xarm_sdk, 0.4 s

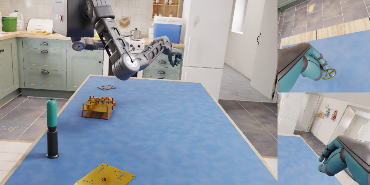R 554 -204 263, 33 25 -91, 92 11 37, 6, tips 15 36 124, 23 58 125, 6 58 125, -10 40 66. L 518 406 80, 0 -45 -89, -4 -89 45, 0, tips 15 -41 124, 24 -54 125, 6 -53 125, -10 -43 56. Base. Camera -464 -1583 567, 47 83 -28, 88 -48 6
right.set_servo_cartesian([553.8, -203.5, 262.7, 157.8, -11.3, 101.4])
right.set_gripper_position(57)
right.move_thumb(15.0, 36.4, 123.9)
right.move_index(23.4, 57.9, 124.9)
right.move_middle(6.2, 57.8, 124.9)
right.move_ring(-9.9, 40.3, 65.5)
left.set_servo_cartesian([517.7, 405.5, 80.3, 153.5, -1.1, -1.9])
left.set_gripper_position(0)
left.move_thumb(14.5, -40.9, 124.5)
left.move_index(23.7, -53.6, 125.1)
left.move_middle(5.9, -53.5, 125.0)
left.move_ring(-9.9, -43.0, 55.7)
base.move(0.0, 0.0, 0.0)

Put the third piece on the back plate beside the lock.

right.set_servo_cartesian([553.8, -203.6, 262.4, 157.9, -11.4, 101.2])
right.set_gripper_position(58)
right.move_thumb(15.0, 36.2, 124.0)
right.move_middle(6.1, 57.4, 124.9)
right.move_ring(-9.9, 40.7, 64.9)
left.set_servo_cartesian([518.7, 410.5, 152.7, 153.4, -1.0, -2.0])
left.move_thumb(15.5, -51.2, 121.2)
left.move_index(22.7, -48.8, 122.7)
left.move_middle(5.5, -47.7, 122.2)
left.move_ring(-9.9, -43.1, 55.7)
base.move(0.1, 0.2, 0.0)
